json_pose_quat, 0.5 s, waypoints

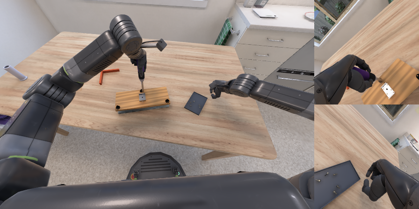R 471 -353 57, 0 1 -100, 99 -12 0, 1, tips 17 36 106, 18 59 108, 7 44 74, -10 40 66, -21 39 60. L 525 42 205, -6 5 -100, -99 13 7, 22, tips 16 -25 124, 24 -60 125, 6 -64 125, -10 -40 63, -21 -39 57. Base. Head -3 53. Camera 108 -6 557, 53 -3 -85, -6 -100 0
{"right": {"position": [0.471, -0.353, 0.057], "rotation": [0.002, -0.750, -0.662, -0.002], "gripper": 0.001, "thumb": [0.017, 0.036, 0.106], "index": [0.018, 0.059, 0.108], "middle": [0.007, 0.044, 0.074], "ring": [-0.010, 0.040, 0.066], "little": [-0.021, 0.039, 0.060]}, "left": {"position": [0.525, 0.042, 0.205], "rotation": [0.008, 0.659, -0.751, -0.040], "gripper": 0.022, "thumb": [0.016, -0.025, 0.124], "index": [0.024, -0.060, 0.125], "middle": [0.006, -0.064, 0.125], "ring": [-0.010, -0.040, 0.063], "little": [-0.021, -0.039, 0.057]}, "base": [0.000, 0.000, 0.000], "head": [-0.059, 0.922]}

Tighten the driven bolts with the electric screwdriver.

{"right": {"gripper": 0.000, "thumb": [0.017, 0.035, 0.106], "middle": [0.006, 0.044, 0.074]}, "left": {"position": [0.529, 0.039, 0.204], "rotation": [0.013, 0.658, -0.750, -0.059], "gripper": 0.007, "thumb": [0.018, -0.048, 0.117], "index": [0.022, -0.049, 0.121], "middle": [0.006, -0.054, 0.121], "ring": [-0.010, -0.040, 0.060], "little": [-0.021, -0.039, 0.053]}, "base": [0.000, 0.000, 0.001]}
